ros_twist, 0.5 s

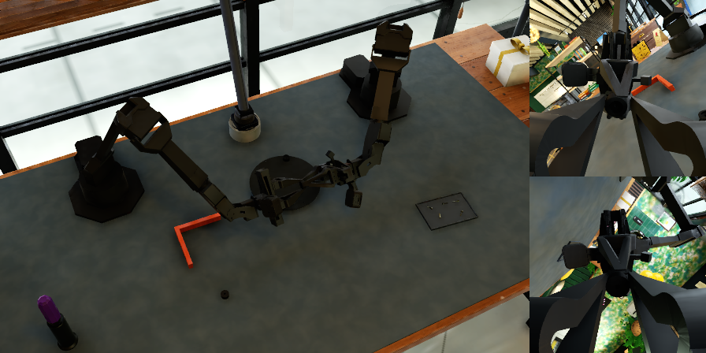R 384 -6 149, -1 100 1, -64 -1 77, 20. L 384 10 148, 1 -100 -1, -77 0 -64, 25. Camera 1222 -504 1310, -59 28 -76, 43 90 0

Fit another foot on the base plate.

right_twist: {linear: {x: 0.002, y: 0.000, z: -0.001}, angular: {x: 0.00, y: 0.00, z: -0.01}}
right_gripper: {position: 0.015}
left_twist: {linear: {x: 0.004, y: -0.002, z: 0.001}, angular: {x: 0.00, y: 0.00, z: 0.01}}
left_gripper: {position: 0.015}
